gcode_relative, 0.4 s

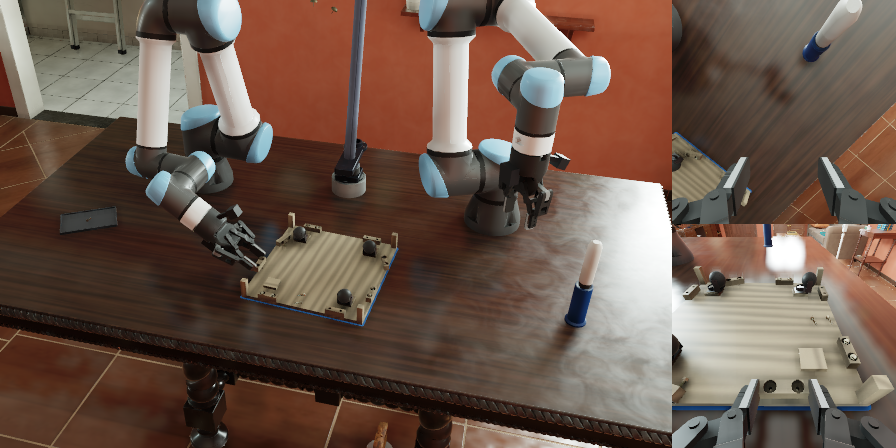R 448 -135 51, 7 83 -55, 100 -7 1, 46. L 469 469 296, -1 0 -100, 77 64 -1, 63. Camera 1724 401 1075, -80 -20 -56, -25 97 1

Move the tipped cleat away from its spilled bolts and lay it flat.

T1 G91 G1 X0.9 Y0.2 Z-8.2 A0.0 B0.0 C0.0 S34.7
